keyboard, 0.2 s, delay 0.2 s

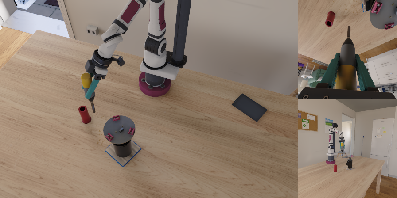R -239 792 600, -48 84 -25, 39 -6 -92, 37. Camera 1118, 0 82 58, 100 1 0

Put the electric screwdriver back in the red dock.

> a29 f27 w23 i1 e6 x10
